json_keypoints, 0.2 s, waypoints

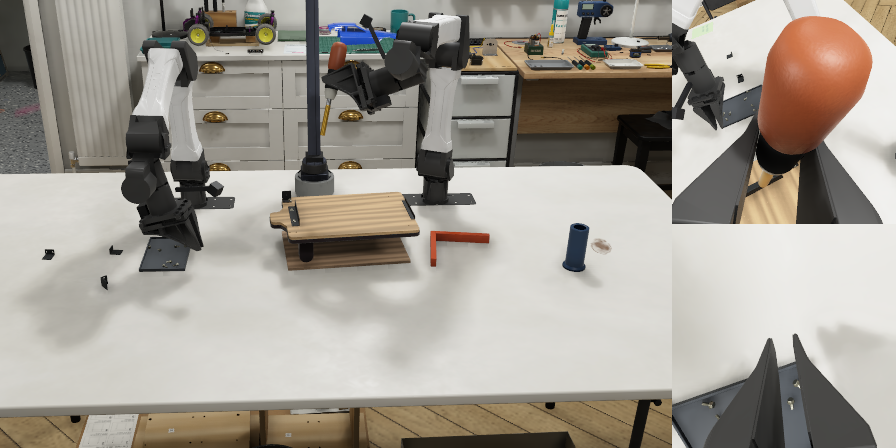R 389 -252 58, 8 27 -96, 98 -18 4, 13. L 222 29 358, -20 -90 -39, -83 37 -42, 29. Camera 1876 -40 835, -90 5 -44, 5 100 0
{"right": {"points": [379.0, -284.5, 173.2, 372.7, -248.7, 57.6, 405.5, -254.6, 58.8]}, "left": {"points": [245.8, 136.9, 404.4, 201.0, 37.9, 347.7, 242.1, 19.8, 368.4]}}

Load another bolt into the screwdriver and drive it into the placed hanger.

{"right": {"points": [369.3, -308.4, 169.2, 366.1, -289.6, 49.7, 395.8, -295.8, 51.8]}, "left": {"points": [245.5, 137.1, 404.8, 204.8, 36.3, 350.2, 237.6, 21.8, 366.7]}}
